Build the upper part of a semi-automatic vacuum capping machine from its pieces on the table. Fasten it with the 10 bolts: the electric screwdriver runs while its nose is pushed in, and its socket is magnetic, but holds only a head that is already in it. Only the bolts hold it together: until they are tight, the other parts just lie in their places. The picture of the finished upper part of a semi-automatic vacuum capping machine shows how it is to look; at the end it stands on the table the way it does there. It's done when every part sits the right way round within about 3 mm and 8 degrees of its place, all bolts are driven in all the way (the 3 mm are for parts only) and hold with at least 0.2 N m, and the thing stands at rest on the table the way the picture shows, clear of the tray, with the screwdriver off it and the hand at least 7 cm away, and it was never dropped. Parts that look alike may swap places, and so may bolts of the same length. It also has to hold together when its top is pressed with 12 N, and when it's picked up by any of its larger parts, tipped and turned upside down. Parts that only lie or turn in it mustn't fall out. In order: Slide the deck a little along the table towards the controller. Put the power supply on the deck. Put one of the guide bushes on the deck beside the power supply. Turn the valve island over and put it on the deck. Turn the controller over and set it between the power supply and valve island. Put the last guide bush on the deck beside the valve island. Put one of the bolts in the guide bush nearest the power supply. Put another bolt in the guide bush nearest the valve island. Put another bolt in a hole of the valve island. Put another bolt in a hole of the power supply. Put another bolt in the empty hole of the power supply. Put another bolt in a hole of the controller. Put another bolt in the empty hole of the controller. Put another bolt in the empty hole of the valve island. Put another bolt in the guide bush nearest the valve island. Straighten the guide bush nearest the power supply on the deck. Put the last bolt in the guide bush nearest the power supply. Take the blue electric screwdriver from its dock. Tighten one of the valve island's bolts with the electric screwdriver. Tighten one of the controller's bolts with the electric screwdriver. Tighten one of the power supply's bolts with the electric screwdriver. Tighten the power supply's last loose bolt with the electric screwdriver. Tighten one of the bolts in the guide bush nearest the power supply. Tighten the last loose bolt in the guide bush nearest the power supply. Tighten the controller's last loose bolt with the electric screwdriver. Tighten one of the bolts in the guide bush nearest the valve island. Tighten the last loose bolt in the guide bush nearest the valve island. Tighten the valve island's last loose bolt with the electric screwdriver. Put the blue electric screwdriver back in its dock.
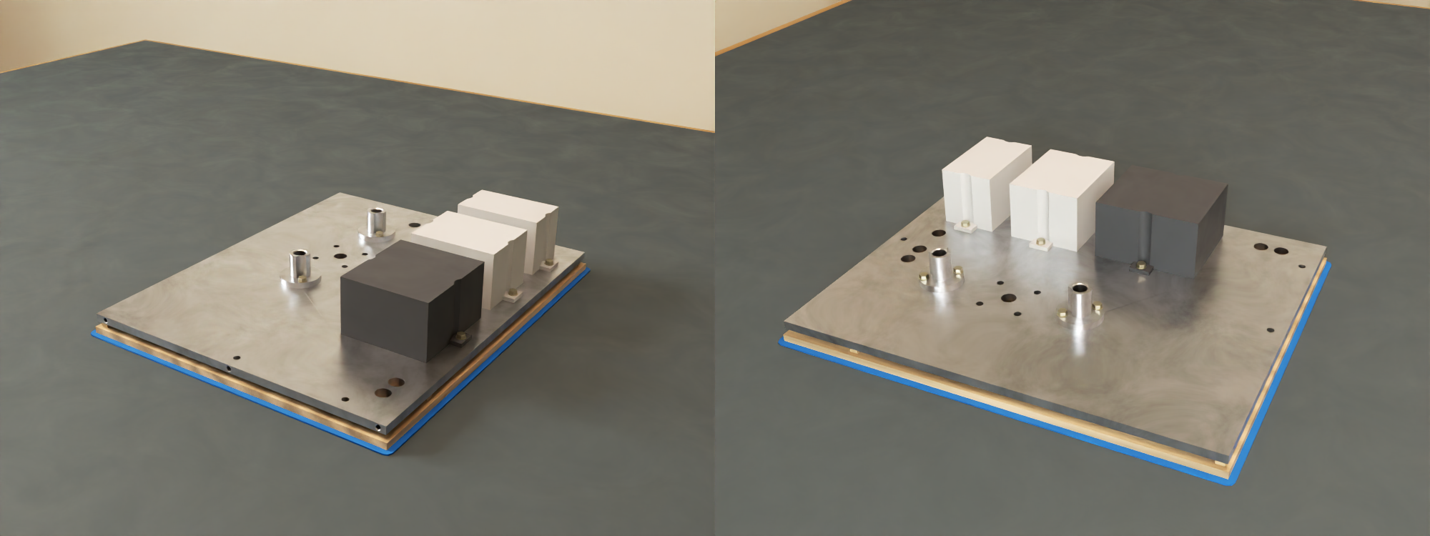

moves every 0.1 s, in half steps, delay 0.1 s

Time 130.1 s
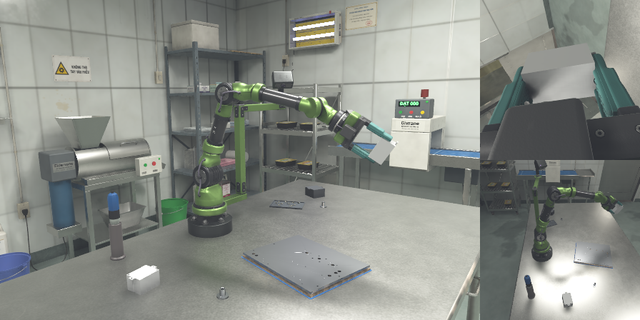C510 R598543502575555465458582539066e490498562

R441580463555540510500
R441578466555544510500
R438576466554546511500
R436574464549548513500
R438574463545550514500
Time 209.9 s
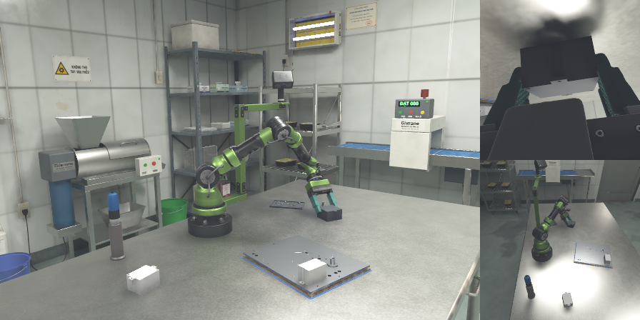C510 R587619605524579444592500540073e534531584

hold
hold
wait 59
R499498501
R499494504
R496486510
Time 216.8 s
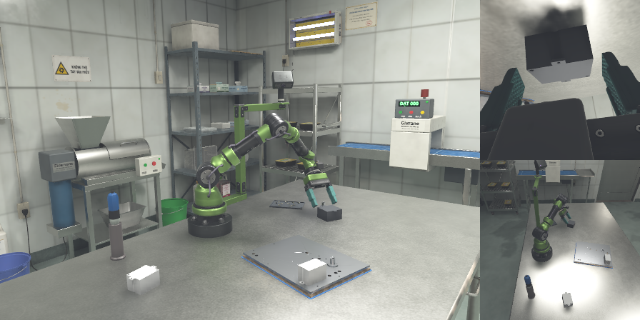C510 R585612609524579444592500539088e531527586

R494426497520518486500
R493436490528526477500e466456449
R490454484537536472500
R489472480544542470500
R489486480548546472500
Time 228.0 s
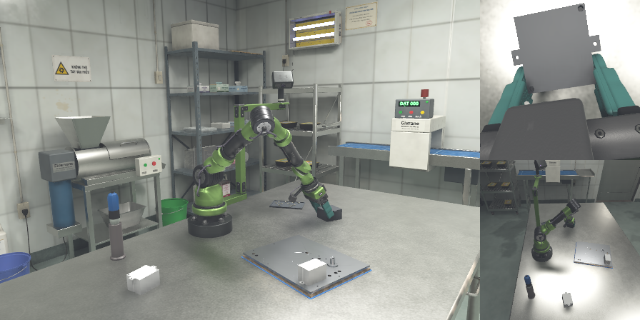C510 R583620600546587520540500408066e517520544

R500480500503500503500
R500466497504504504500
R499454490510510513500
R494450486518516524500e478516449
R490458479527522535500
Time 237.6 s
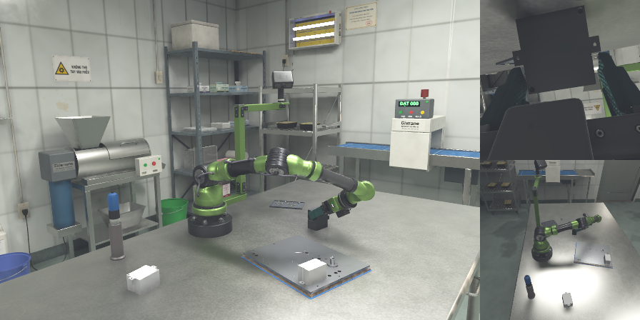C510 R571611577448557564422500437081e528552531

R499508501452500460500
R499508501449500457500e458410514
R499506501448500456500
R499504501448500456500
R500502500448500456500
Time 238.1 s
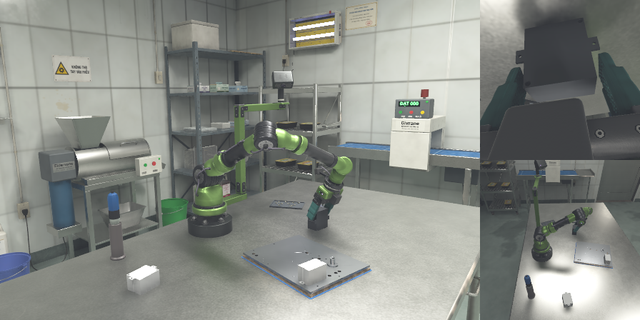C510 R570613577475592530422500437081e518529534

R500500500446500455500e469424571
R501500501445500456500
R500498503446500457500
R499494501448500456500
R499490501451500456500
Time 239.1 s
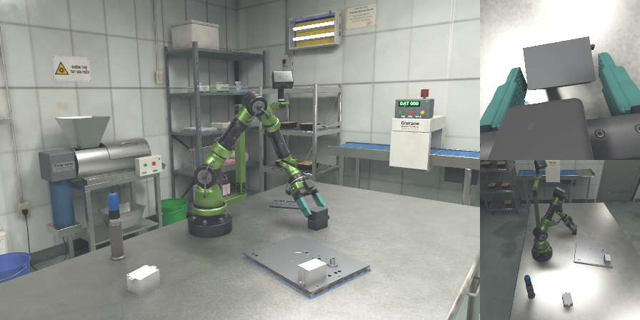C510 R570612578542575448422500437081e512508572

R500502500497500497460
R499502499500502500460
R499500499500500500460
R501500499500500500460
R501500499500500500490
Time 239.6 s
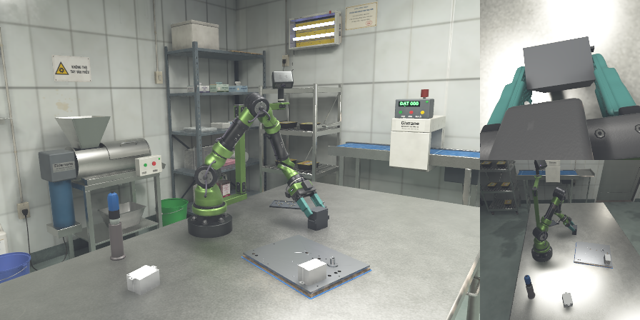C510 R570612578545571445422500437066e514508574

R501500499500500500490
R500500500500500500490
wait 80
R500498500
R500496500
R500488497
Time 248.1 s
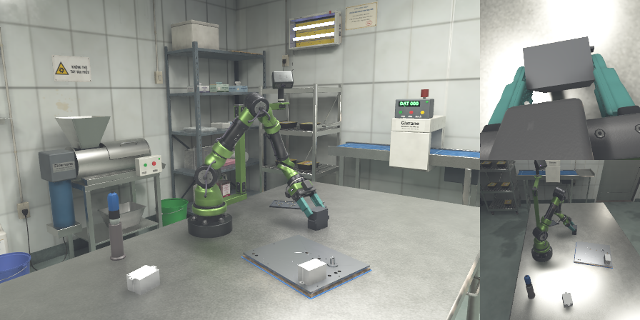C510 R570612578544571445422500437066e514508574

R499474496501500501500
R492462486507500504500
R483454469516500510500
R473456448523502517500
R463468429530502524500
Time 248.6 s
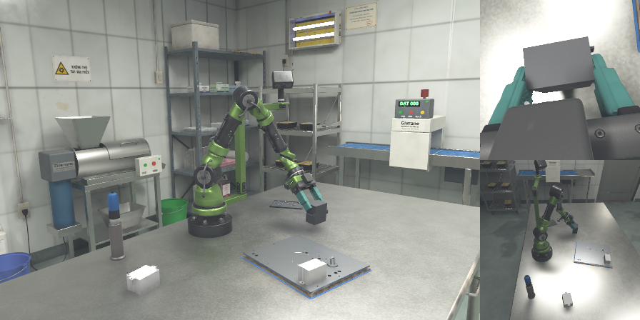C510 R567603573540578452422501437066e504502571

R458480418535502527500
R456488414538502527500
R458494412538502527500
R454498411540502531500
R449498409542502531500e492516424
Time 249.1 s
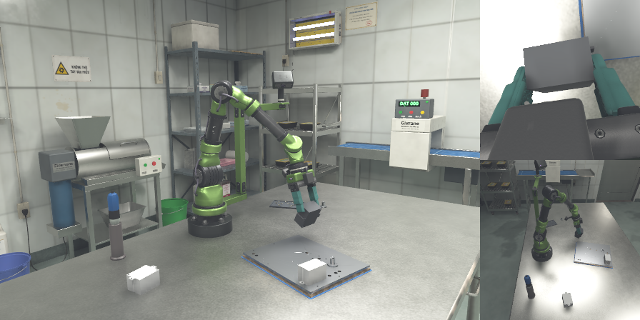C510 R556600550518596481421503439066e484496565

R448498411542500531500
R448498408542500531500
R448500405542500534500
R449500404542502534500
R451500405541502533500
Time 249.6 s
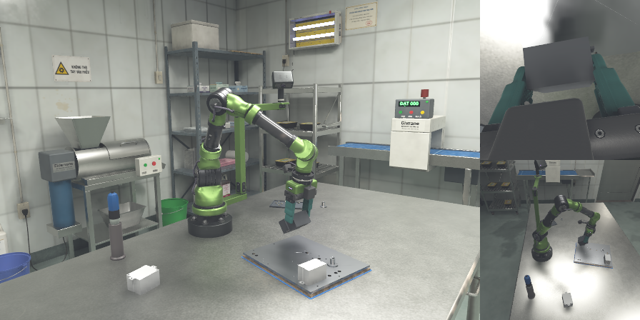C510 R542599526489597520419503441066e484504541

R452500407541500533500
R452504409538500533500
R456512416535500530500
R466524435527500524500
R477536455520500517500
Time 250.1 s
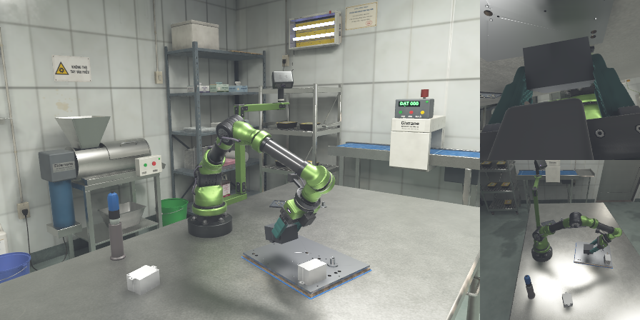C510 R529601502465578553418502443066e493525519

R487544476511500511500
R494548489
R497540497e500528486
R500528500
R500516500
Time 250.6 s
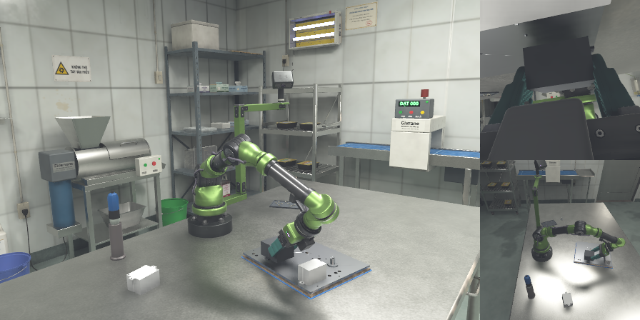C510 R526612497460571558417500444066e498539512

R501506501
R501502501
hold
R500500500501498501500
hold
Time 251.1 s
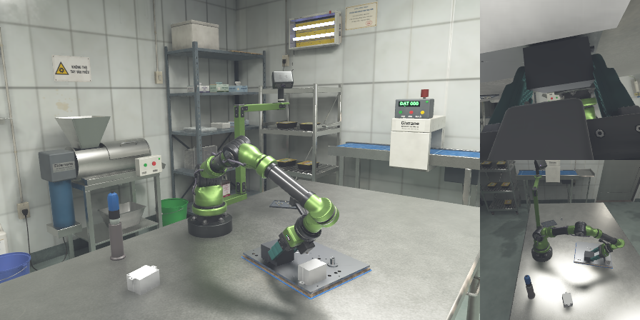C510 R527613497460571558417500444066e497540512

hold
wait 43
R500500500
R501504499
R501506499
R501506499
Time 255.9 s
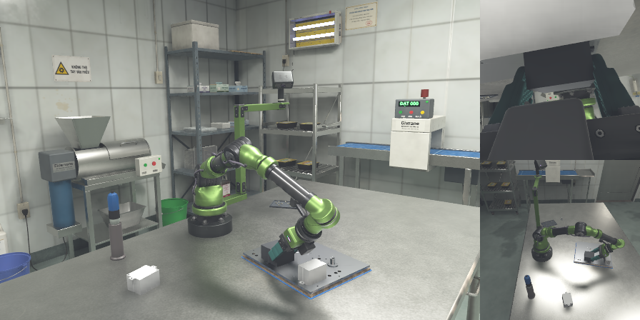C510 R527614497460571558418500443066e498541512

R500504500501502499500
hold
R500502500
hold
hold
R500502500500500500500
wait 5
R500502500500500500514
R500502500500500500512
hold
hold
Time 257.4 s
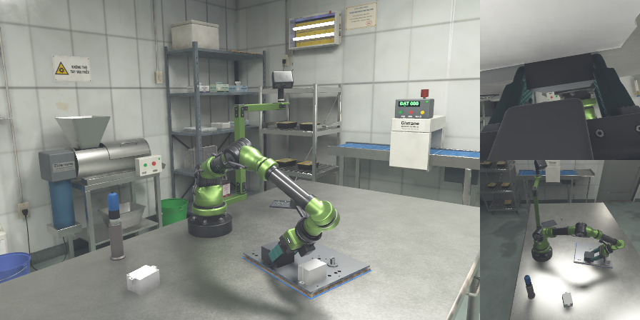C510 R527615497460571558417500444066e498542511

hold
hold
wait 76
R501498499
R503494494
R506488489
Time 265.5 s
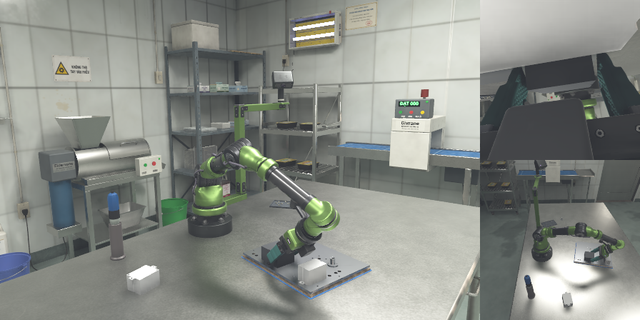C510 R527615497460571559417500444078e498542511

R510480484
R514468480
R513458479
R503450480500498500500
R483448480500496500503
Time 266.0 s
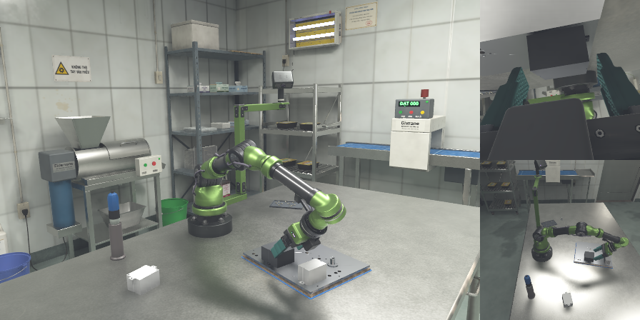C510 R529609493460571558417500444078e502543513

R456454479501494501500
R432464474501492501500
R414478473501488504500
R402488470501486504500
R398496469503486503500e452478491
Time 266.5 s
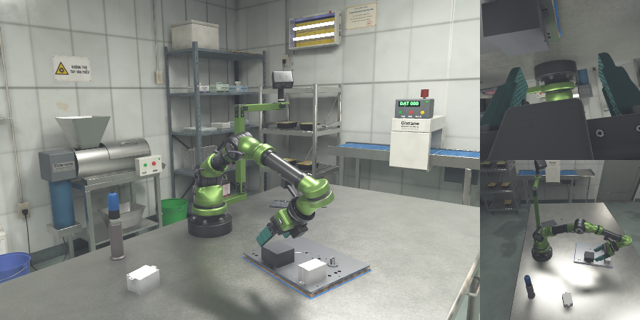C510 R516597486456570556421500438081e498536514

R397498464503488503500
R398500466503488503500
R397502467503486506500
R397504467503486506500
R397506467504488504500
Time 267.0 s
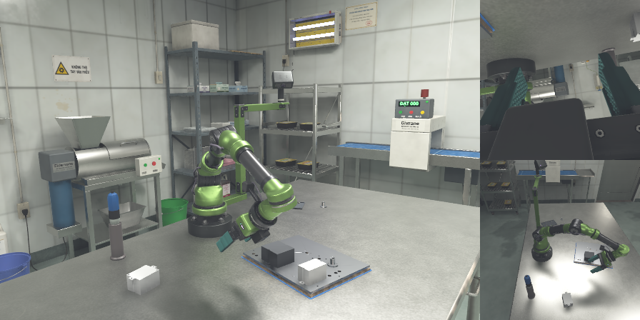C510 R492597479448568553428500430081e486531513

R395508466504488504500e458502489
R398512466504488504500
R403518467503488503500
R410528469503488503500
R417542473504490504500
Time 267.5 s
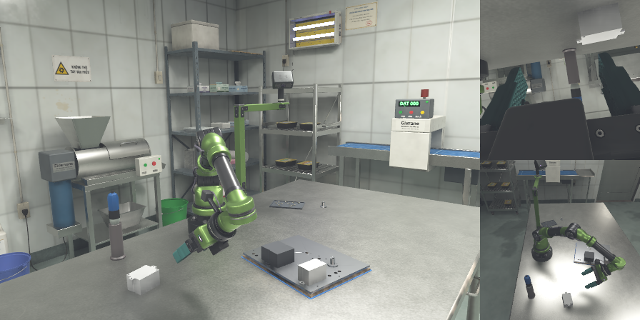C510 R462600469440563548438500422081e476533510

R429550483501492504500
R442554496500494503500e462522487
R455550506
R467536510500498500500
R479522510
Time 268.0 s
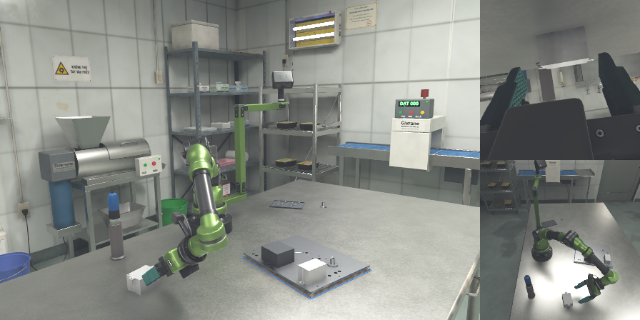C510 R444612466435561546443500418081e467539506

R490510507
R497502503
R499500501
hold
hold
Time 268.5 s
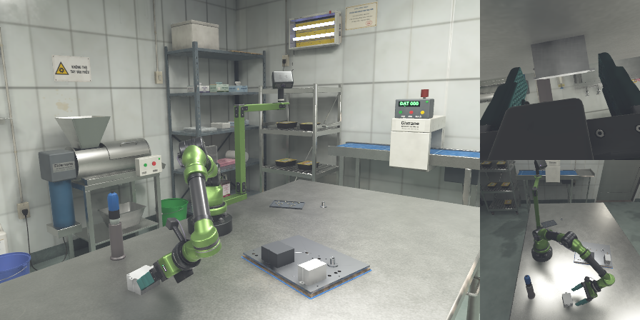C510 R440615468435561545443500418081e465539506

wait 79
R499502501
R496506504
R484516510
R476522515
R476522515e493498501
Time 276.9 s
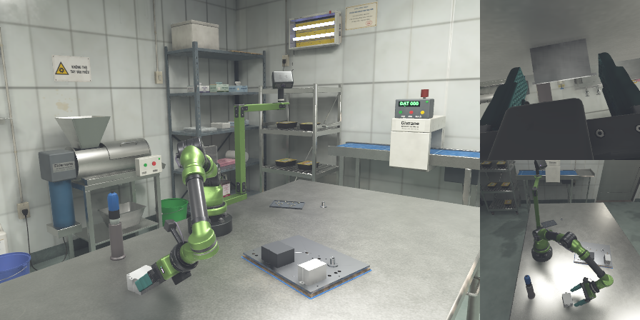C510 R438618469435561545443500418081e464539506

R482518513
R489512508e504496501
R493506504
hold
hold
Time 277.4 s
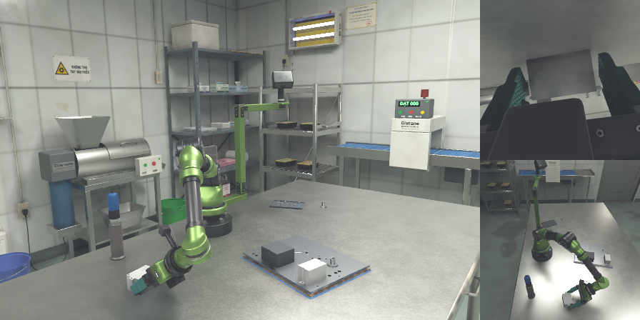C510 R435621472435561545443500418081e463538506

R500500500500500500460
R500500500500500500460
R500500500500500500460
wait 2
R500500500500500500460
R500500500500500500490
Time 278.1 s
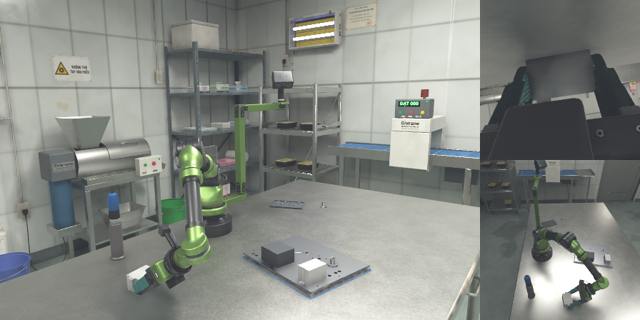C510 R435621472435561545443500418066e463538506

R500500500500500500490
R500500500500500500490
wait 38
R500496500
R500488500499500499500
R503474500497500497500
R508462500493500490500e510458521
R517454503489500480500e510438535
R528456503482500467500e503424548
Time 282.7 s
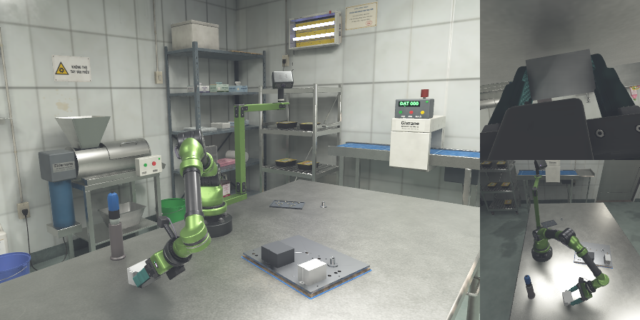C510 R436615472438566543443500418066e463533509

R538468504473500456500e494420559
R545482503469498449500e491424565
R551490503468498445500e490434566
R554496503465500442500e489442565
R555498502465500442500e489452562
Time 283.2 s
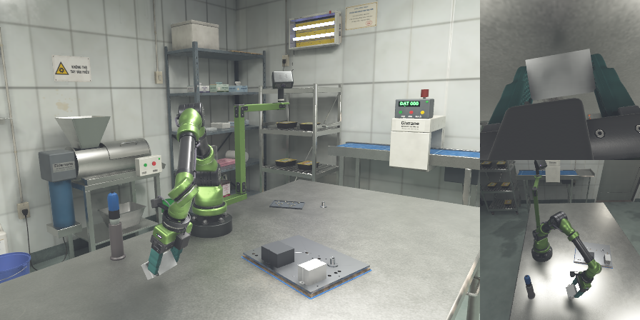C510 R447609473474594520445502416066e463514524

R555498502465498442500e484462555
R555498502463498441500e483470548
R552498502465498442500
R549500502466498446500
R545502503468498450500
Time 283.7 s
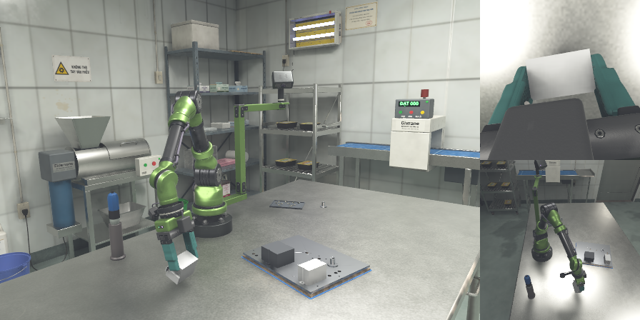C510 R461609473525596487448502415066e459504538

R538506502472498457500
R528512500479500467500
R517520500489500480500
R508522500494500491500
R503518500497500497500e504510482
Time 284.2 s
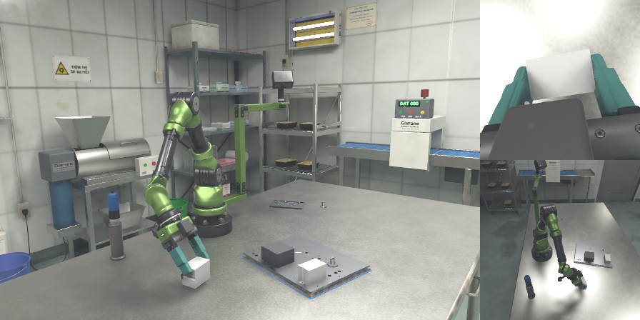C510 R469613473551580470449501414066e456505537

R501514501
R501508501e510506490
hold
R500500500
hold
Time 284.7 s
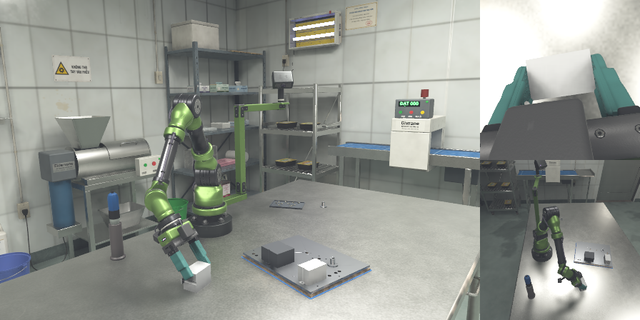C510 R469615474552580469448500414066e458507534

hold
hold
hold
hold
hold
hold
R500502500500500500515
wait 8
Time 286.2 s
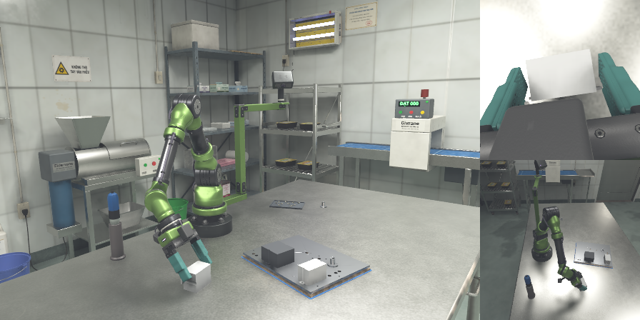C510 R469616474552580469449500414081e458507534

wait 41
R500498500e507500499
hold
R499500501503500506500e521498499
R499500501508500514500
R499502501517498526500
R499506501523498537500
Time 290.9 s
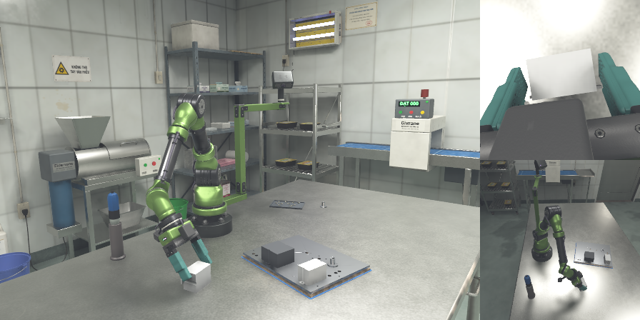C510 R469615474548583472449500414081e462507534

R499510499527500547500
R499510499531500554500
R499508499532500555500
R499508501531500557500
R499506501532500558500
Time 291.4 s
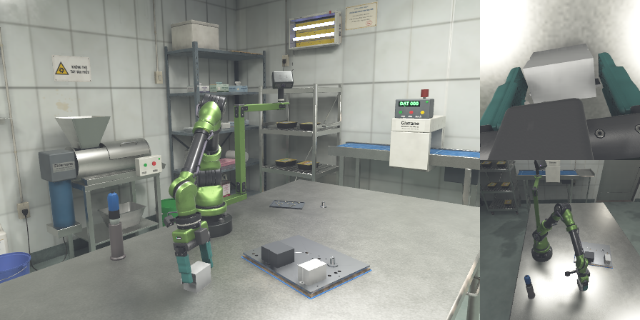C510 R469617474509599496449501414081e481509532

R497502500532500558500
R497500500531500557500
R499500501532500555500
R501500501532500555500
R501498499532500555500
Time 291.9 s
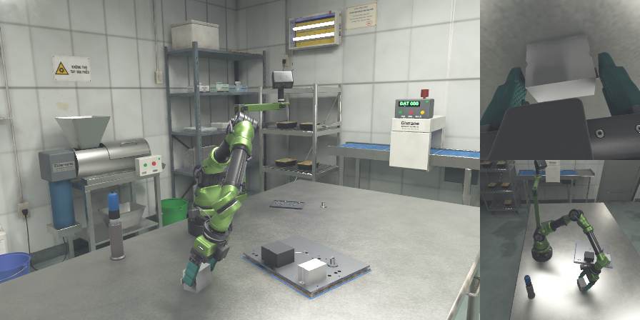C510 R469618474464591522449500414081e503526524

R501498499531500551500
R500498500527500544500
R500498503520500531500
R500500503511500520500
R499500501506500509500
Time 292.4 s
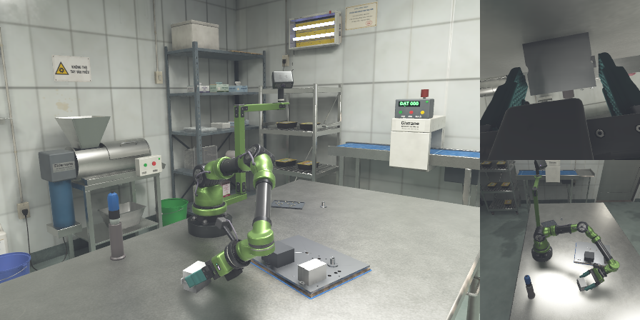C510 R469617474429555543449501414081e513549517

R497500500503500503460
R497500500501500501460
R500502500500500500460
R500500500
R500500500500500500460
